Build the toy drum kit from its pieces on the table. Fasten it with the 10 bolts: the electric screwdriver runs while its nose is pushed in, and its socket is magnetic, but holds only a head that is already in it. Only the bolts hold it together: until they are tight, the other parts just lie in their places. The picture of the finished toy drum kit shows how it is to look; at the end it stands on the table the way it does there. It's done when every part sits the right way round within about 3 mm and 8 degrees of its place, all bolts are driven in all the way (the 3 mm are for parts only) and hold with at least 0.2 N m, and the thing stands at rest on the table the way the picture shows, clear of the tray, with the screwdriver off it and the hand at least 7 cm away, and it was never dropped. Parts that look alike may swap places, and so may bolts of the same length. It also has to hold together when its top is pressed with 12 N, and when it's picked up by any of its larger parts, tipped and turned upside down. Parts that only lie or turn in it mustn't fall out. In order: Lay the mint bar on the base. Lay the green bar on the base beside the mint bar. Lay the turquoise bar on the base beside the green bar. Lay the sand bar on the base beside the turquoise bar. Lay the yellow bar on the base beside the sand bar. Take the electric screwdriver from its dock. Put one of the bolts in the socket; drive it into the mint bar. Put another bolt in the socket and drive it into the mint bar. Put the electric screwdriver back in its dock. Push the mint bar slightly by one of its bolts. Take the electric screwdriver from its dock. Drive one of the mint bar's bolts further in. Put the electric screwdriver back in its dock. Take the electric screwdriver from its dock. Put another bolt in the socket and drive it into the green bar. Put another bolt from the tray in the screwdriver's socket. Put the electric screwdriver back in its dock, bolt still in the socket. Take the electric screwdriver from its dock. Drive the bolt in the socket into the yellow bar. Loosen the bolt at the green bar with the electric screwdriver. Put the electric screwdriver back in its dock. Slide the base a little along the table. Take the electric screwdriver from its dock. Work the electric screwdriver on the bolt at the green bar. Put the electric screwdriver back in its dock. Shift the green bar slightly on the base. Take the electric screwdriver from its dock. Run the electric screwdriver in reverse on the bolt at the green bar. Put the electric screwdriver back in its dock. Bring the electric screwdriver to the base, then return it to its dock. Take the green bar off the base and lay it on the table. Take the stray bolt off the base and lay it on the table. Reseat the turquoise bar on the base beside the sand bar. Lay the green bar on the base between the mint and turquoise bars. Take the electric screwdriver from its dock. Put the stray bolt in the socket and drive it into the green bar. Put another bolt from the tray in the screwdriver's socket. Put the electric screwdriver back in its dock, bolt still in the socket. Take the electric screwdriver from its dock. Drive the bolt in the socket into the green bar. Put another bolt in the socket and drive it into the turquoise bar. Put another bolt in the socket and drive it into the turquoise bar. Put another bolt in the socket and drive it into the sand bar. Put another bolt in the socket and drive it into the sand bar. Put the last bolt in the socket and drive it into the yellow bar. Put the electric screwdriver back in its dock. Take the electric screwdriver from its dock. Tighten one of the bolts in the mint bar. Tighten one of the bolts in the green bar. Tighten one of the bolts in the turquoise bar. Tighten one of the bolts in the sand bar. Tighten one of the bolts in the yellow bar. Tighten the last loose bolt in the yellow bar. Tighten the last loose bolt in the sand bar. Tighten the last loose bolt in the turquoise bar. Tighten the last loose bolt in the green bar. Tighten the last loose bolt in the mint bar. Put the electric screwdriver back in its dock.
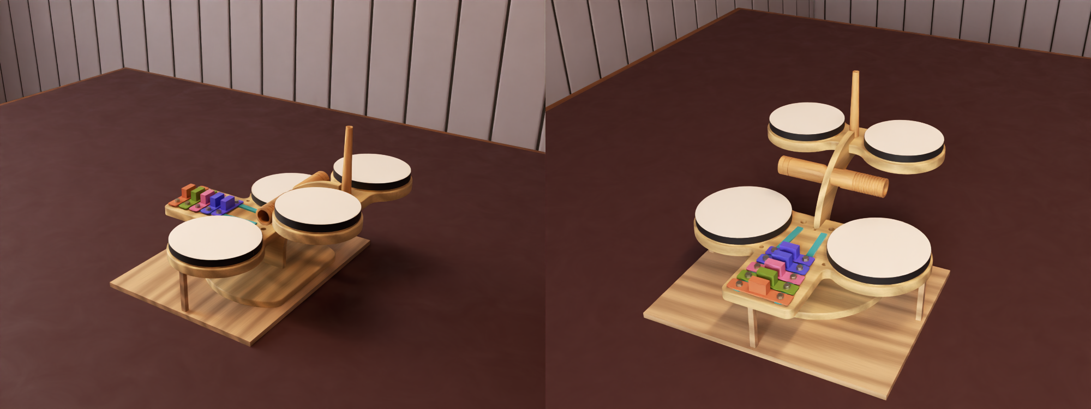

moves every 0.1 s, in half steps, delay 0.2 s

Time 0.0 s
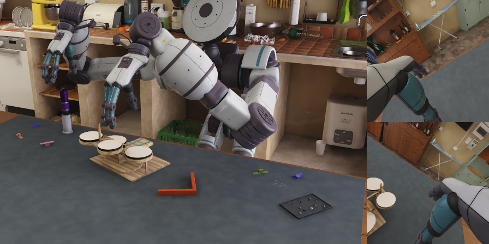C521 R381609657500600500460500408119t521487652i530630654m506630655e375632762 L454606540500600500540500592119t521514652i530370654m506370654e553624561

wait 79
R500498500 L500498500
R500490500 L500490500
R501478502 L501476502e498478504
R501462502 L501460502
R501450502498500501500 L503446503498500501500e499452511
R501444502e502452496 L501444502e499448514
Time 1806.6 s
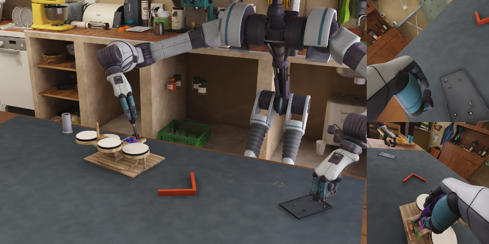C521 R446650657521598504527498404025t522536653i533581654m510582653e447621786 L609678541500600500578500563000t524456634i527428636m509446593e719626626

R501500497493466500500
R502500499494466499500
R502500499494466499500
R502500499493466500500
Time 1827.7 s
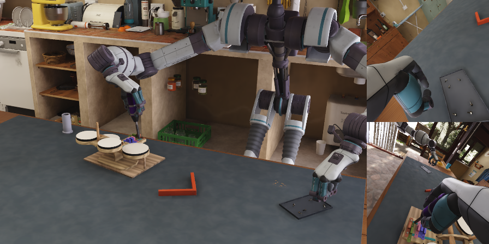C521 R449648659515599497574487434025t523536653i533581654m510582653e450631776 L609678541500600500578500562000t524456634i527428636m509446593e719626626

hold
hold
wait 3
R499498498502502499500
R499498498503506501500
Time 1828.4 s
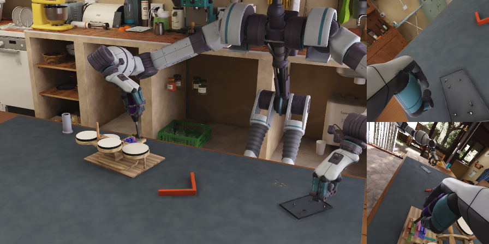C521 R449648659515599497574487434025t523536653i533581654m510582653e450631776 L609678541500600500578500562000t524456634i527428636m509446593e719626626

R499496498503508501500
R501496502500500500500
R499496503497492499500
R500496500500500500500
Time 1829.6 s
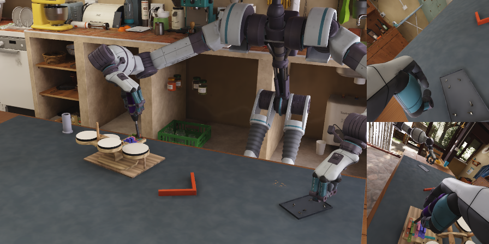C521 R449647659515599497571487431025t523536653i533581654m510582653e450630777 L609678541500600500578500563000t524456634i527428636m509446593e719626626

R501498497503508501500
R501496497501506502500
R500496500498498501500
hold
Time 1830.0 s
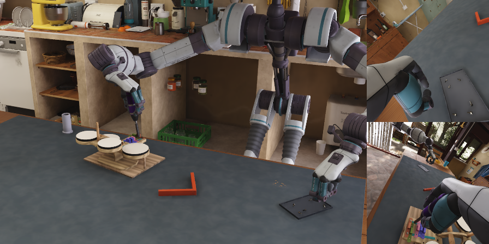C521 R448647659515599498570488429025t523536653i533581654m510582653e449630777 L609678540500600500578500562000t524456634i527428636m509446593e719626626

hold
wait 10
R498494501
R498488501
R497480499
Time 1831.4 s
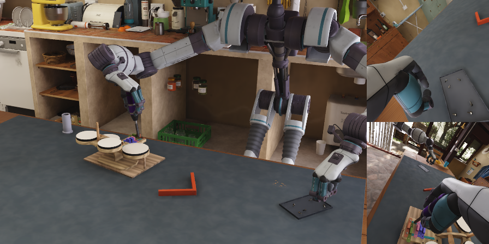C521 R448647659515599497571488431025t523536653i533581654m510582653e449630777 L609678541500600500578500562000t524456634i527428636m509446593e719626626

R497478499
R498482501
R498488501
hold
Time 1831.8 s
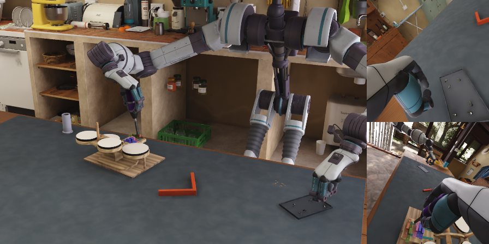C521 R448643659515599497571488431025t523536653i533581654m510582653e449629776 L609678540500600500578500563000t524456634i527428636m509446593e719626626

hold
hold
hold
hold
hold
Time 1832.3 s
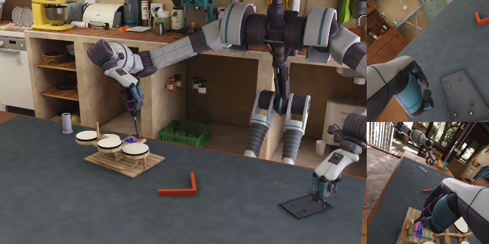C521 R448643659515599497571488431025t523536653i533581654m510582653e449629776 L609678541500600500578500562000t524456634i527428636m509446593e719626626

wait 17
R499498498503506498500
R498498497507516496500
R497502495510530494500
R496504493512542493500
R494502494515550493500
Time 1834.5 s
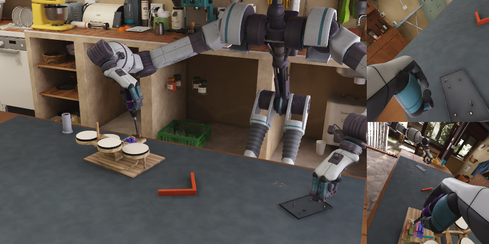C521 R447643658518598501559490420025t523536653i533581654m510582653e449628777 L609678540500600500578500562000t524456634i527428636m509446593e719626626

R495500496515556493500
R496496498514556496500
R497494499512556500500
R498492501512558500500
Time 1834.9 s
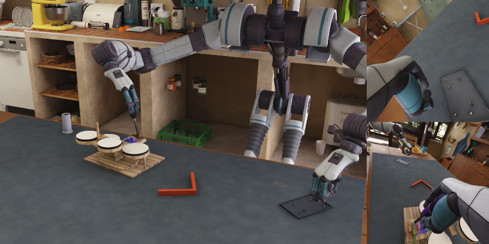C521 R446644657523597504528497404025t523536653i533581654m510582653e448624784 L609678541500600500578500562000t524456634i527428636m509446593e719626626

R501494502512558500500
R501496502510558501500
R500496500511556503500
R502496499511556503500
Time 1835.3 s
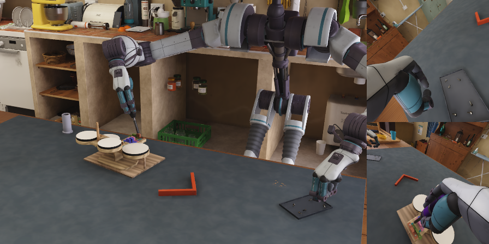C521 R446643657524597503487506401025t523536653i533581654m510582653e447617791 L609678541500600500578500563000t524456634i527428636m509446593e719626626

R501496497511558503500
R502498499512558500500m499486494
R500496500512556500500
R500498500513556502500
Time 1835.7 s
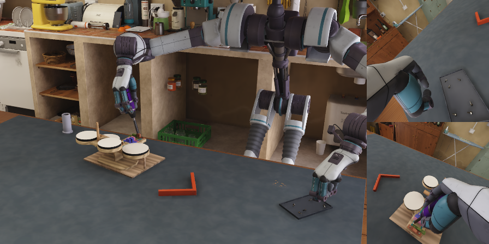C521 R446643657525597501448514416025t523536653i533581654m510582653e446614791 L609678541500600500578500563000t524456634i527428636m509446593e719626626

R502498499514558503500
R502498499513556502500t502526491
R502498499513550502500
R500498500513538502500
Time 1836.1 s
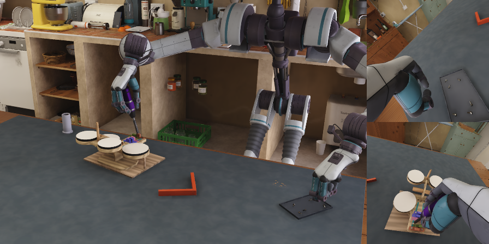C521 R446643657525597498419520445025t523536653i533581654m509582653e446619783 L609678541500600500578500563000t524456634i527428636m509446593e719626626

R500498500508528502500
R500498500506514501500
R502498499503504501500
hold
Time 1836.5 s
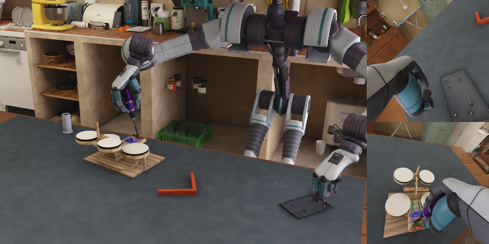C521 R446643657524597498409522465025t523536653i533581654m509582653e446622776 L609678540500600500578500562000t524456634i527428636m509446593e719626626

R500498500
hold
Rt501526491
hold
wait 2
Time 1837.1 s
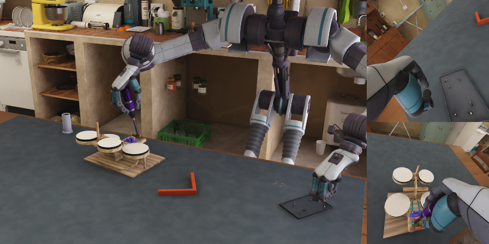C521 R446643657524597499409522465025t523536653i533581654m509582653e446622776 L609678541500600500578500562000t524456634i527428636m509446593e719626626

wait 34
Rt500526491
hold
hold
Rt501526491
hold
hold
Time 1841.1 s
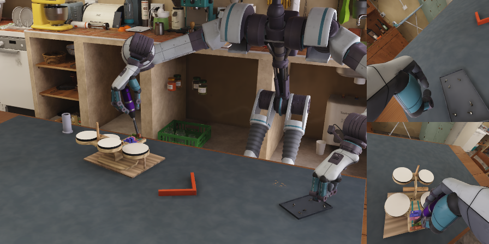C521 R446643657524597499409522465025t522536653i533581654m509582653e446622776 L609678541500600500578500562000t524456634i527428636m509446593e719626626

hold
hold
hold
hold
hold
Rt502526491
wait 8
R501498502500496500500
R503500501497486499500
R503504501493476500500
R504506502490466499500
R504506502493468500500
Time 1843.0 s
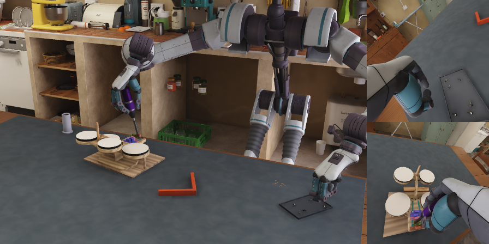C521 R446644657524597500412522459025t522536653i533581654m509582653e446621779 L609678540500600500578500562000t524456634i527428636m509446593e719626626

R504510502494478499500
R503510501496488500500
R501508502
R501504502
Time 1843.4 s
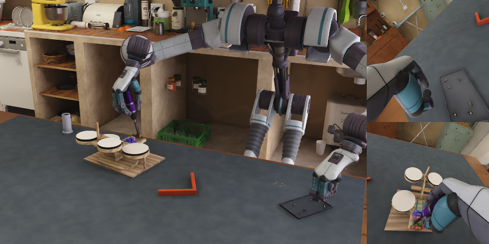C521 R447646657525597500422520441025t522536653i533581654m509582653e447619785 L609678541500600500578500562000t524456634i527428636m509446593e719626626

hold
hold
hold
hold
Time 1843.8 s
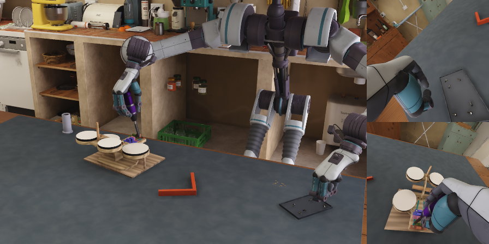C521 R447647657525597499422519441025t522536653i533581654m509582653e447619785 L609678541500600500578500562000t524456634i527428636m509446593e719626626

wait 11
R502498499
R501498497
hold
R499498498
Rt502526491
hold
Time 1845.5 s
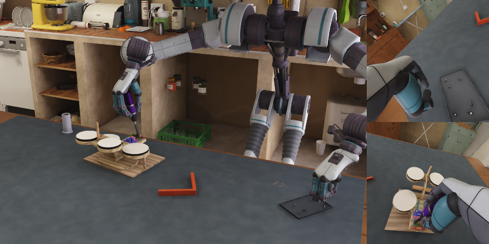C521 R447647657525597499422519441025t522536653i533581654m509582653e447620785 L609678541500600500578500563000t524456634i527428636m509446593e719626626

hold
hold
Ri498488496
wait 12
R499498503
hold
hold
hold
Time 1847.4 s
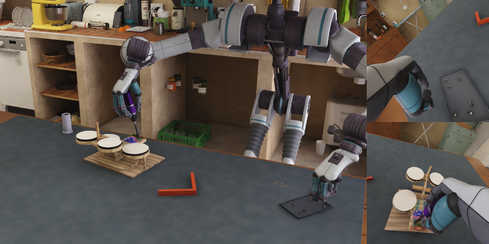C521 R447647657524597499422519441025t522536653i533580654m509582653e447619785 L609678541500600500578500562000t524456634i527428636m509446593e719626626

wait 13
R500500500t503526491
R502500499
R502500499
R503500501m499486495
R501502502
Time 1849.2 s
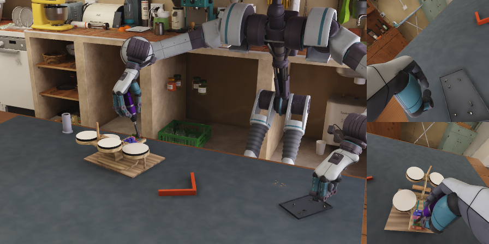C521 R447648657525597499422519441025t523536653i533581654m509582653e447620785 L609678541500600500578500563000t524456634i527428636m509446593e719626626

hold
R500500500t501526491
R502502499
hold
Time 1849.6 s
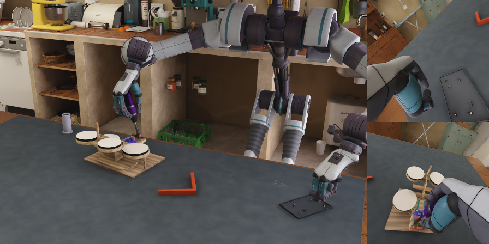C521 R447648657524597499422519441025t523536653i533581654m509582653e447620785 L609678541500600500578500562000t524456634i527428636m509446593e719626626

hold
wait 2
Re505512497
hold
hold
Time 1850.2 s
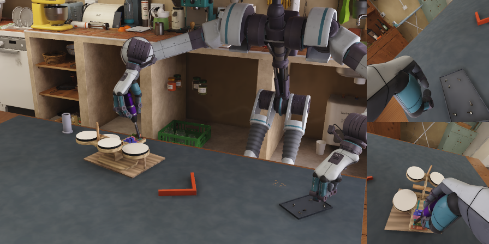C521 R448648657524597499422519441025t523536653i533581654m509582653e447621785 L609678541500600500578500562000t524456634i527428636m509446593e719626626

Rt501526491
hold
hold
Ri498489497
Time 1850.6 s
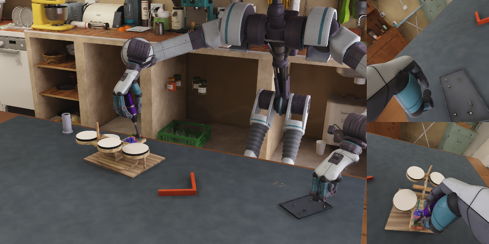C521 R448648657524597499422519441025t523536653i533580654m509582653e447621785 L609678541500600500578500562000t524456634i527428636m509446593e719626626

hold
Rt500526491
hold
hold
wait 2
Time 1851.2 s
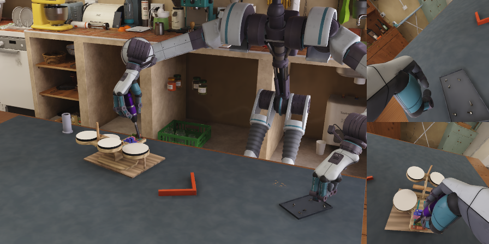C521 R448648657524597499422519441025t522536653i533581654m509582653e447621785 L609678541500600500578500562000t524456634i527428636m509446593e719626626

hold
hold
hold
hold
hold
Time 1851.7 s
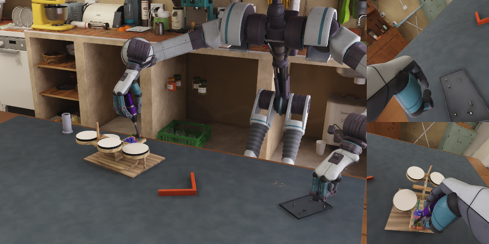C521 R448648657524597499422519441025t522536653i533581654m509582653e447621785 L609678541500600500578500563000t524456634i527428636m509446593e719626626

hold
hold
R500500500
hold
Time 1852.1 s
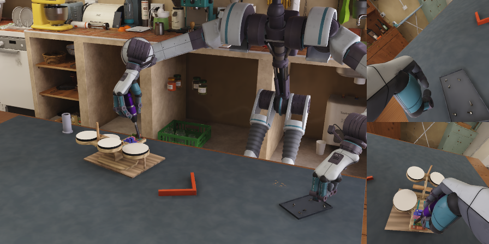C521 R448648657524597499422519441025t522536653i533581654m509582653e447621785 L609678541500600500578500562000t524456634i527428636m509446593e719626626

hold
R500500500500496500500
R500498500497486499500
R499500503494478499500
R499500503494474499500
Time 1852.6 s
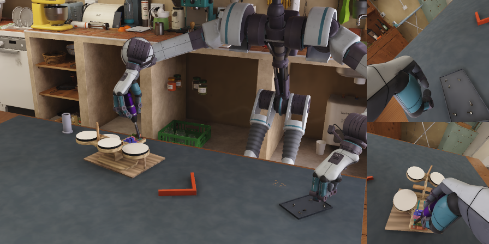C521 R448648657525597500423519439025t522536653i533581654m509582653e447621786 L609678541500600500578500563000t524456634i527428636m509446593e719626626

R499500503494472499500
R500500500493472500500
R500500500493472500500
R499500498493474500500
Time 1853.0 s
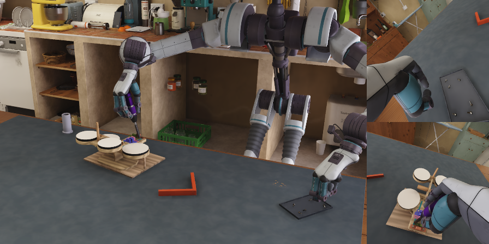C521 R447648657525597501437517425025t522536653i533581654m509582653e448618790 L609678541500600500578500562000t524456634i527428636m509446593e719626626

R499500498493474500500
R502500499494474499500
R503500501494472499500
R501500502493472500500
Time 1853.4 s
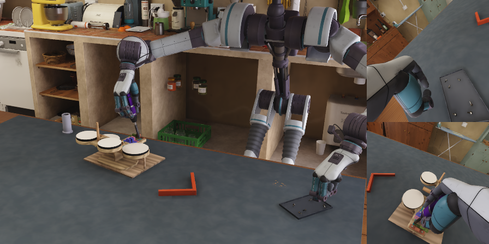C521 R447648657525597501455513412025t522536653i533581654m509582653e448617792 L609678541500600500578500562000t524456634i527428636m509446593e719626626

R501500502493474500500
R499500503494474499500
R498500501494474499500
R497500499494474499500m500486494
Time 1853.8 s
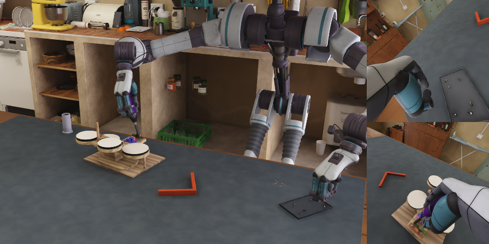C521 R448648657524597502471509405025t522536653i532581654m509582653e448617793 L609678541500600500578500562000t524456634i527428636m509446593e719626626

R499500498494474499500
R499502498493472500500
R502500499494472501500
R500500500496474500500
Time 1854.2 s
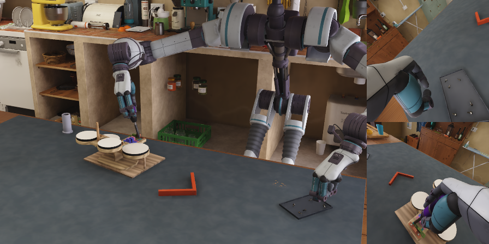C521 R447648657524597502493504400025t522536653i533581654m509582653e448619792 L609678541500600500578500563000t524456634i527428636m509446593e719626626

R500500500494474499500
R500502500494472499500
R501500502496476500500
hold
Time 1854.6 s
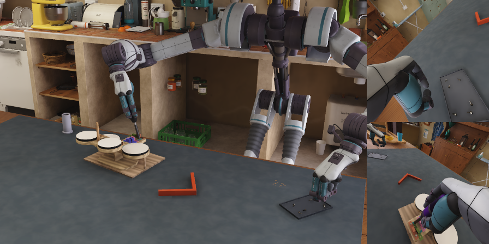C521 R447648658524597503513500401025t522536653i533581654m509582653e449622789 L609678541500600500578500562000t524456634i527428636m509446593e719626626

hold
hold
hold
hold
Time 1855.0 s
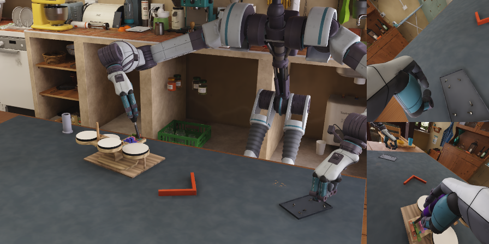C521 R447648658523597503518499402025t522536653i533581654m509582653e449623788 L609678541500600500578500562000t524456634i527428636m509446593e719626626

hold
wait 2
Re508528490
hold
hold
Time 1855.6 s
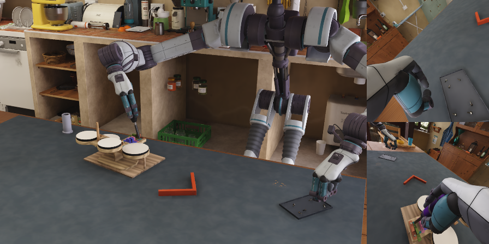C521 R447648658523597503518499402025t522536653i533581654m509582653e449625787 L609678541500600500578500563000t524456634i527428636m509446593e719626626

hold
hold
hold
hold
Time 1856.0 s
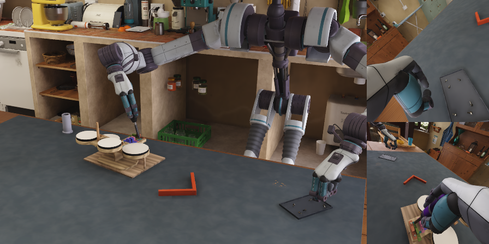C521 R447648658523597503518499402025t522536653i533581654m509582653e450627787 L609678541500600500578500563000t524456634i527428636m509446593e719626626

hold
hold
hold
hold
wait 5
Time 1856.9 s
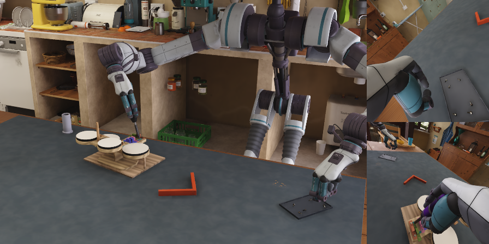C521 R447648658523597503518499402025t522536653i533581654m509582653e450627787 L609678541500600500578500562000t524456634i527428636m509446593e719626626

hold
hold
hold
hold
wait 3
